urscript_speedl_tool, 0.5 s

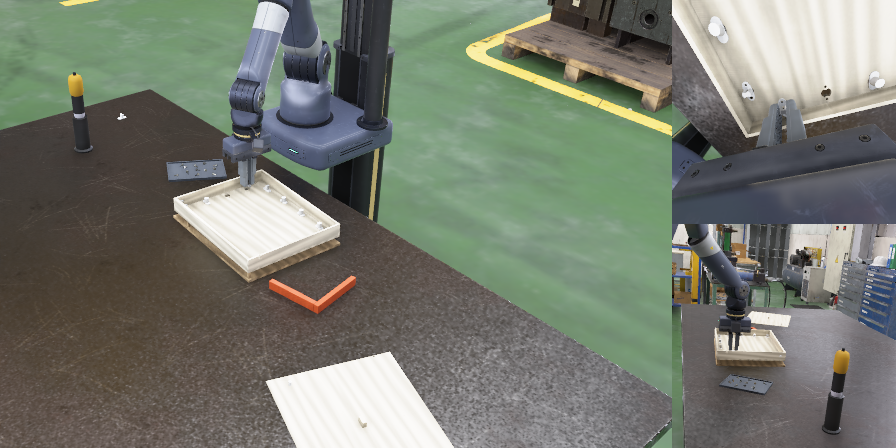R -164 1008 1772, 0 100 1, -77 0 -64, 9. Base. Camera 1062, 3 54 84, 100 -5 0

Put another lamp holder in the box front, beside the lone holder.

speedl(in_tool([-0.003, -0.001, 0.023, 0.00, 0.00, 0.00]), a=5)
rq_move(239)
set_base([0.000, 0.000, 0.000])
